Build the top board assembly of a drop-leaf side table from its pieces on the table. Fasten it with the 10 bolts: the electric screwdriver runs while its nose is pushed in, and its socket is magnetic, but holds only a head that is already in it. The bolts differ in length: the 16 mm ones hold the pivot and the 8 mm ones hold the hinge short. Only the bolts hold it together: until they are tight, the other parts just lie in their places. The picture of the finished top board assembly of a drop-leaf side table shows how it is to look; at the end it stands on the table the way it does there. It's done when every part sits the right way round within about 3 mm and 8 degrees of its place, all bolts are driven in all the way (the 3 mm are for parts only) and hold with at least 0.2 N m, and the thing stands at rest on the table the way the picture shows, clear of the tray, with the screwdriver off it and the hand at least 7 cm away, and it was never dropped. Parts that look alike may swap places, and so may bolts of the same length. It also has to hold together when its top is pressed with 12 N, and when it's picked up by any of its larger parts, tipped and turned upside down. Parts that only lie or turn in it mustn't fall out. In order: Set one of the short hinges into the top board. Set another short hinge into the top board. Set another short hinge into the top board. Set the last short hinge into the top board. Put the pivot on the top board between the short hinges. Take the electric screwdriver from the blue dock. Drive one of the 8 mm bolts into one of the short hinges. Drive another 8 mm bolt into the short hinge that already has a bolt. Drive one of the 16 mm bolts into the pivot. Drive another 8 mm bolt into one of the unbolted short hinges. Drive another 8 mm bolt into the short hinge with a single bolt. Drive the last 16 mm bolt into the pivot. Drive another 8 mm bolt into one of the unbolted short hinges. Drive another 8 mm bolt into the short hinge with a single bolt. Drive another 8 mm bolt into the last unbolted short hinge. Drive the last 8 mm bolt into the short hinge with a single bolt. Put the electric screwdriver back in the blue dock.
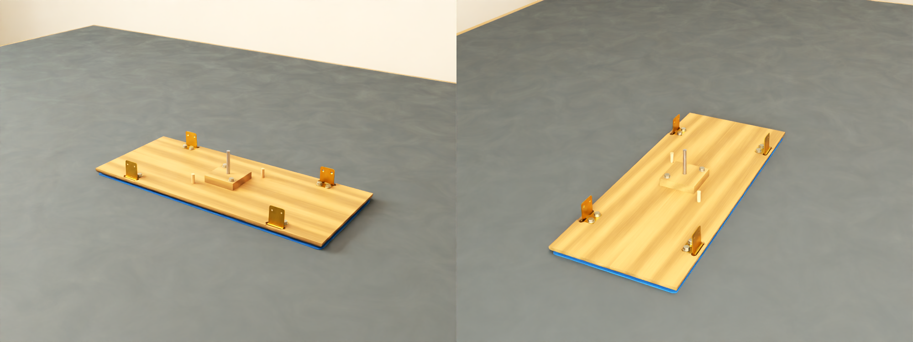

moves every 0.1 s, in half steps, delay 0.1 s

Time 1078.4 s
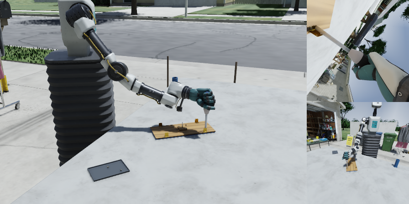C521 R568632580533508406594504534000t535564602i520538567m505535568r491532563l477534557e454599621

hold
R498500502
R498500504
hold
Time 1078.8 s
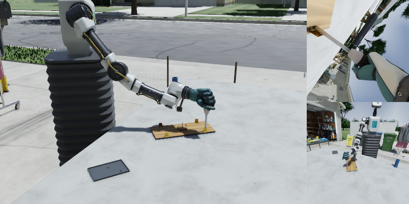C521 R568632579533509406594504534000t535564602i520538567m505535568r491532563l477534557e454599621

hold
hold
Ri501508491
Rl500509494
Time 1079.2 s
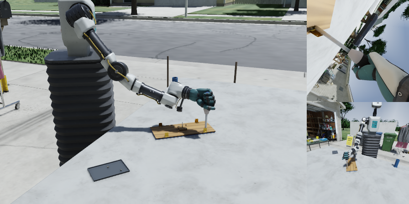C521 R568632579533508406594504534000t535564602i520538567m505535568r491532563l477534557e454599621

hold
hold
R496500502
R496502502l501509494
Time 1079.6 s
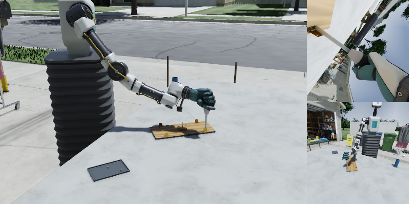C521 R568632579533508406594504534000t535564602i520538567m505535568r491532563l477534557e454599621

R496504502
hold
hold
R496504502
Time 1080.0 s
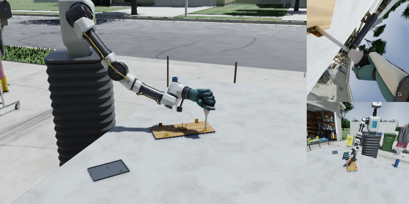C521 R568633579533508406594504534000t535564602i520538567m505535568r491532563l477534557e455598621

hold
hold
hold
hold
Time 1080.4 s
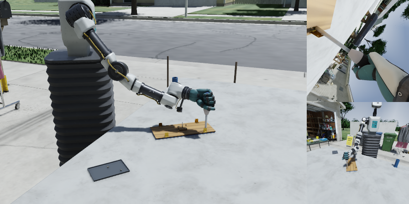C521 R568633579533509406594504534000t535564602i520538567m505535568r491532563l477534557e455598621

hold
hold
hold
R496504502
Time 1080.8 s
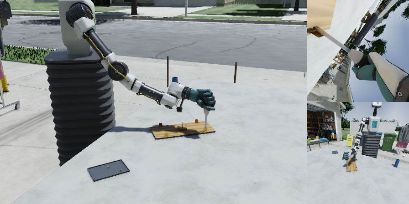C521 R568633579533509406594504534000t535564602i520538567m505535568r491532563l477534557e455598621

Rr499509486
hold
Rm500509492
hold
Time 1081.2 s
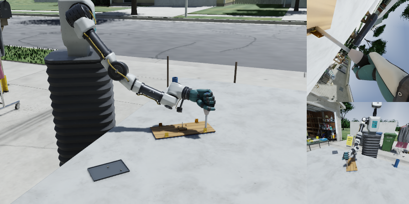C521 R568633579533509406594504534000t535564602i520538567m505535568r491532563l477534557e455598621

hold
hold
hold
hold
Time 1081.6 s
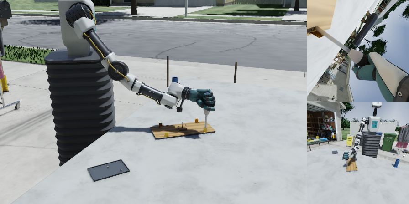C521 R568633579533509406594504534000t535564602i520538567m505535568r491532563l477534557e455598621

hold
hold
hold
R498500504496494500500
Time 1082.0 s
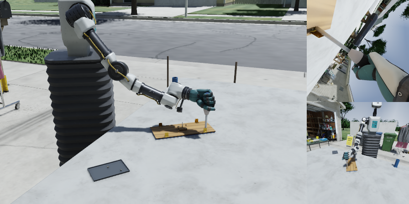C521 R568633579533509406594504534000t535564602i520538567m505535568r491532563l477534557e455598621

R500496506496484500500
R492494512492484496500m500510493
R475492519487492486500
R461492527479498475500
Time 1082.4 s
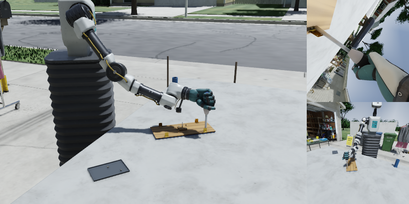C521 R568632581541505409591502541000t535564602i520538567m506535568r491532563l477534557e450601619

R455496534475498471500
R453498534475498471500l501509493
R453502534475500471500r500510487
R459504529477500475500
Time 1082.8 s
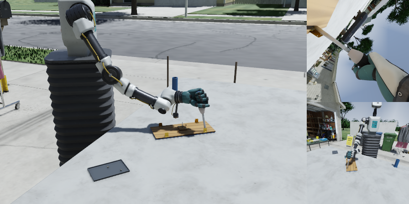C521 R559630587540483410590489542000t535564602i520538567m506535568r491532563l477534557e446604621

R471504523483498483500
R482504513490500492500m499510493
R488502508
R494498506
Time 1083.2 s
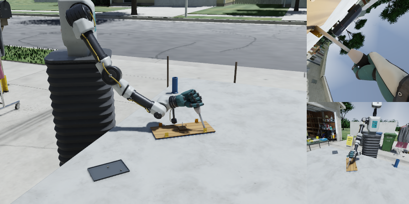C521 R554630591537470412589482543000t535564602i520538567m505535568r491532563l477534557e446604622

R494492506r499510487
R492482508
R488470510l501509494
R490468510i501509491
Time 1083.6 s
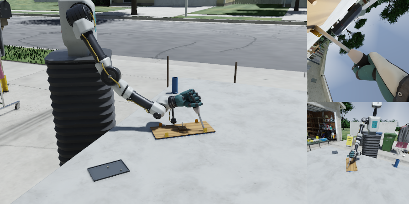C521 R553629592537470412589483543000t535564602i520538567m505535568r491532563l477534557e442606622

Rm500510493
hold
hold
R498494500500498500500
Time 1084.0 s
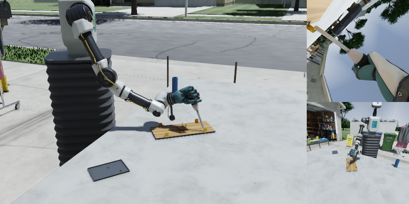C521 R552626592537470412589484543000t535564602i520538567m505535568r491532563l477534557e440607622

hold
R496496502500500500500
R498494502
hold
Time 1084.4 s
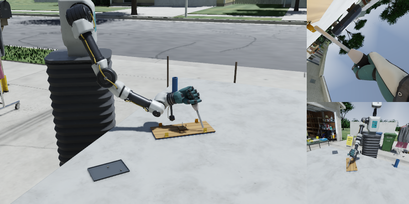C521 R552626592537469412589484543000t535564602i520538567m505535568r491532563l477534557e440607621

hold
hold
Rl501510495
Rm500510493
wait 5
Rl500509494
Rr499510487
hold
Rl501509493
hold
hold
Ri500509492
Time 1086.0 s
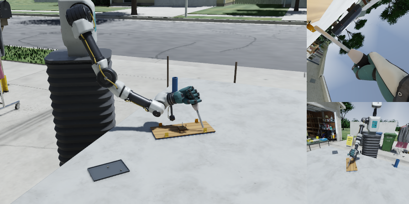C521 R552626592537469412589484543000t535564602i520538567m506535568r491532563l477534557e440607621

hold
hold
hold
hold
Ri501509491m501509493
hold
hold
hold
hold
Rm500509493
hold
hold
Rm499509493
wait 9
Rm500509493
hold
hold
hold
hold
hold
R498492502
R498476502
R494458498502504498500m501509493l500509494
R483446481504514494500
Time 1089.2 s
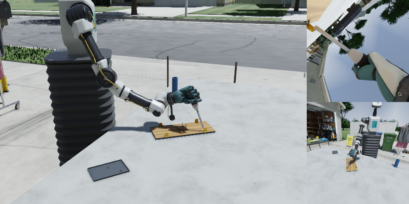C521 R552624592537469412589484543000t535564602i520538567m505535568r491532563l477534557e438607621

R467446465506526490500
R454454452508532490500
R448460450508536492500
R444470450510538496500m500509493
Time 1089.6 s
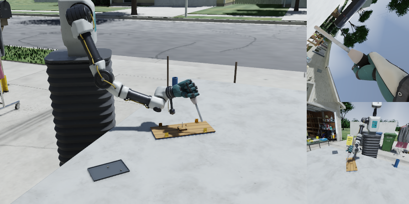C521 R544614584519472406594478525000t535564602i520538567m506535568r491532563l477534557e435609620

R442478454514538501500
R443486460516534503500
R447492466516530505500
R459498477512524504500m499509493
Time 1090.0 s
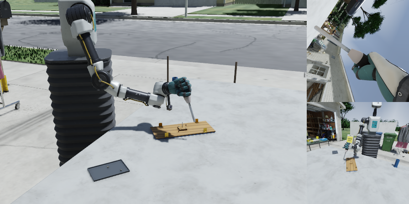C521 R532611574495481402597478499000t535564602i520538567m506535568r491532563l477534557e432610620

R472500487510516502500
R486498496l501509493
R494496500
hold
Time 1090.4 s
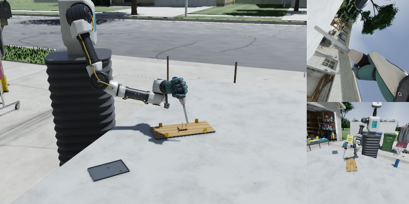C521 R527612571486486402597480489000t535564602i520538567m505535568r491532563l477534557e431610621

hold
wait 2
B499498500
B496495500
B492491500
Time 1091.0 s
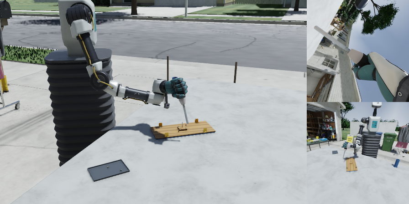C521 R527612570486486402597480489000t535564602i520538567m505535568r491532563l477534557e431610620

B488486500
B485482500
Rm500509493 B482479500
B479475500
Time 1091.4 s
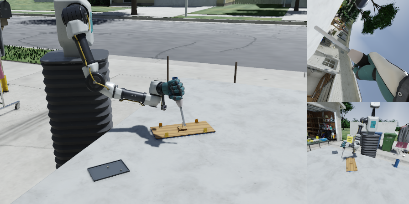C521 R521612562486486402597480489000t535564602i520538567m505535568r491532563l477534557e425610612

B477472500
B475469500
B473468500
B471465500
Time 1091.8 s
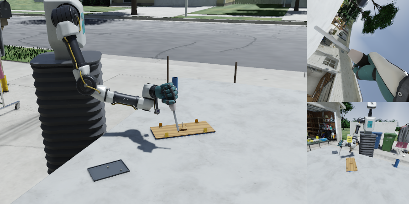C521 R512612549486486402597480489000t535564602i520538567m505535568r491532563l477534557e416610599

B470464500
B469463501
B469464501
B469464500
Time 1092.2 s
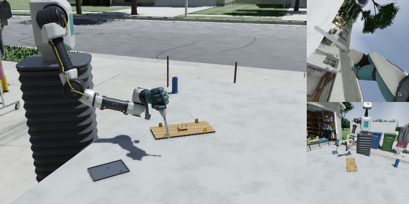C521 R500612532486486402597480489000t535564602i520538567m505535568r491532563l477534557e404610582

Rl501509494 B470464500
B471465500
B472467500
B474469500
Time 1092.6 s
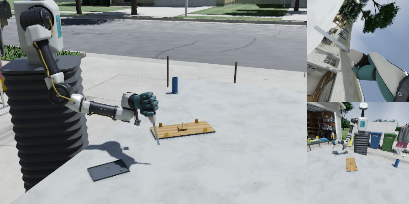C521 R489612517486486402597480489000t535564602i520538567m505535568r491532563l477534557e393610567

B477472500
Rr500510487 B479475500
B482478500
B484481500
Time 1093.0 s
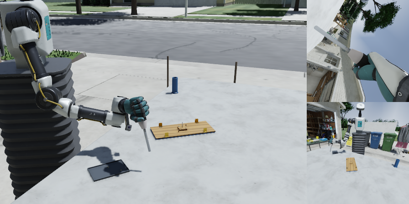C521 R481612505486486402597480489000t535564602i520538567m505535568r491532563l477534557e385610555

B488485500
Rm501509493 B491490500
Rr499510487 B495494500
hold
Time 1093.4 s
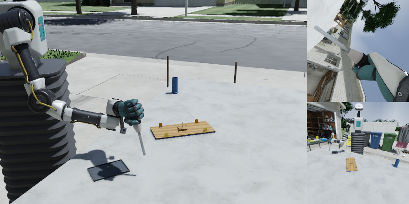C521 R477612500486486402597480489000t535564602i520538567m506535568r491532563l477534557e382610550

hold
hold
Rm499509493
hold
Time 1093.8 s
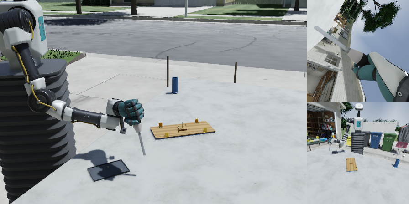C521 R477612500486486402597480489000t535564602i520538567m506535568r491532563l477534557e382610550

hold
hold
hold
hold
hold
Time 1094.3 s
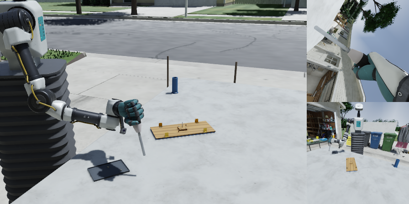C521 R477612500486486402597480489000t535564602i520538567m505535568r491532563l477534557e382610550

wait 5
R492498500504502502500
R482504497508506506500
R470512495514510510500
R460516493520514513500
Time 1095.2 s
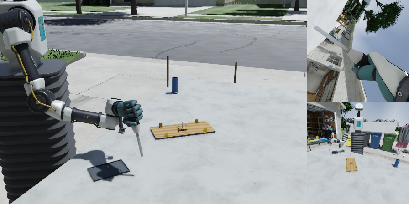C521 R474614499483490402598485485000t535564602i520538567m505535568r491532563l477534557e380611550

R454520492523516515500
R450522492525516519500
R450524494525516519500
R448526492525518519500
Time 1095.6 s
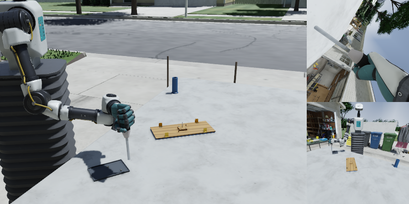C521 R464620497473504404596501473000t535564602i520538567m505535568r491532563l477534557e375612551

R450526492525518519500
R452524492525518519500
R458522493523516515500
R464520495520514513500
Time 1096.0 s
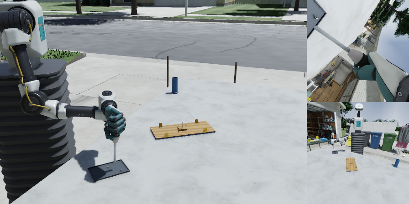C521 R453627495460515410591520463000t535564602i520538567m505535568r491532563l477534557e373612551

R478520497512508508500
R490522500506504504500
R496516502
R500504502
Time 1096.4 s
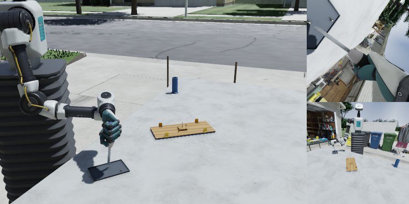C521 R450632495456518412588526461000t535564602i520538567m505535568r491532563l477534557e373613551

hold
hold
Rr499510487
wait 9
Rm500510493
hold
hold
hold
hold
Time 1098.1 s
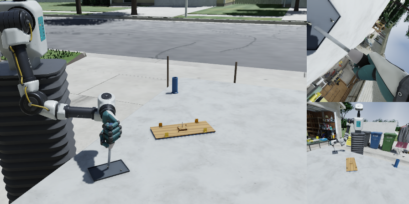C521 R450632495456518412588526461000t535564602i520538567m506535568r491532563l477534557e373613551

hold
Ri501508491
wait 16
Rm500509492
hold
hold
hold
hold
hold
hold
hold
hold
hold
R498498504
R496500508500498498500m500510493
R496502510
R496502506r499510486
R498502504
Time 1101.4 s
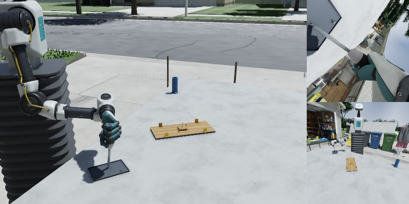C521 R450633496457518412589525461000t535564602i520538567m506535568r491532563l477534557e372613551

R498500502
hold
hold
R500496502
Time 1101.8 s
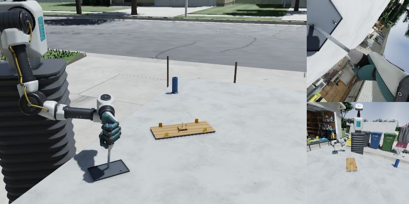C521 R450634496456518412589525461000t535564602i520538567m506535568r491532563l477534557e371613551

hold
hold
Rl501510495
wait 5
Rl500509494
R498498502i500509491m499509493
hold
R498498502
R498498502
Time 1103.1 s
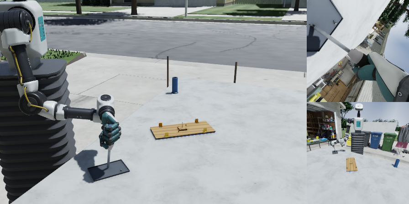C521 R450634496456518412589525461000t535564602i520538567m505535568r491532563l477534558e371613551

R498500502l501509493
hold
hold
Rm500509493
